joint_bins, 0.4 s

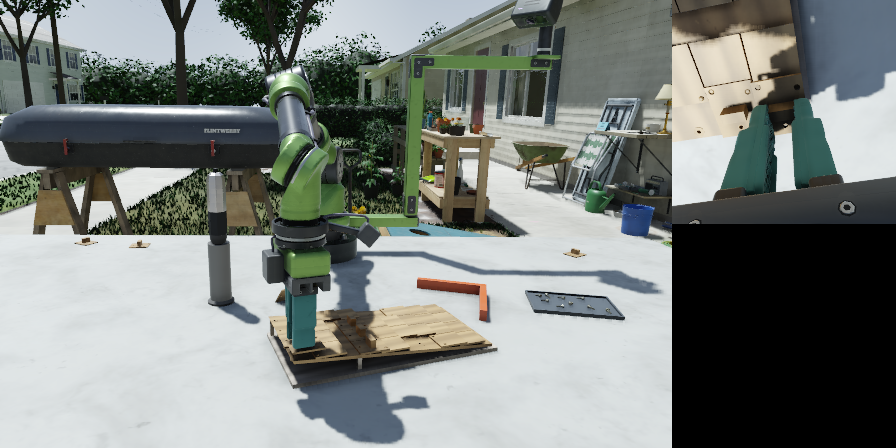R joints 14 55 23 61 -44 81 56, 558 -25 65, 0 0 -100, 95 33 0, 17. Camera 1157 4 359, -97 2 -24, 2 100 1

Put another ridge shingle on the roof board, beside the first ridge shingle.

128 130 128 128 129 125 129 38
